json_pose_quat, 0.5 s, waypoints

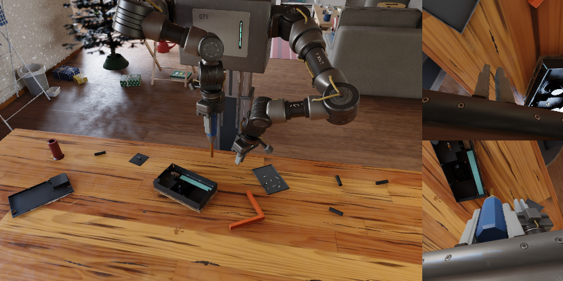R 399 40 275, 0 0 -100, -97 25 0, 34. L 344 138 92, -6 -24 -97, 86 -50 7, 11. Base. Camera 1221 291 892, -75 -23 -62, -28 96 -2
{"right": {"position": [0.399, 0.040, 0.275], "rotation": [0.001, 0.610, -0.792, 0.002], "gripper": 0.034}, "left": {"position": [0.344, 0.138, 0.092], "rotation": [0.092, 0.862, 0.491, -0.089], "gripper": 0.011}, "base": [0.000, 0.000, 0.000]}

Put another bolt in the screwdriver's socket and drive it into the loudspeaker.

{"right": {"position": [0.400, 0.040, 0.277], "rotation": [0.002, 0.609, -0.793, 0.003], "gripper": 0.000}, "left": {"position": [0.331, 0.197, 0.090], "rotation": [0.016, 0.612, 0.790, -0.032]}}
